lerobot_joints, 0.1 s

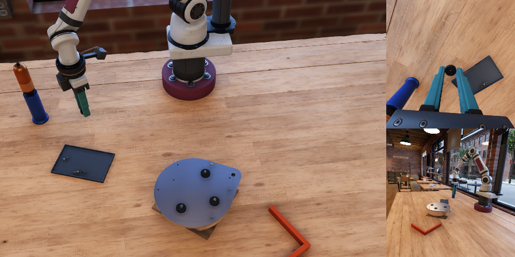R joints 61 26 117 -12 43 -8, 170 -308 99, -1 0 -100, 90 44 -1, 23. Camera 985 -111 954, -64 8 -77, 12 99 0
{"j1.pos": 60.9, "j2.pos": 25.8, "j3.pos": 117.0, "j4.pos": -12.0, "j5.pos": 43.0, "j6.pos": -7.9, "grip.pos": 29}

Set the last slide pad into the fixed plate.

{"j1.pos": 52.7, "j2.pos": 24.5, "j3.pos": 116.4, "j4.pos": -12.2, "j5.pos": 45.7, "j6.pos": -8.8, "grip.pos": 0}
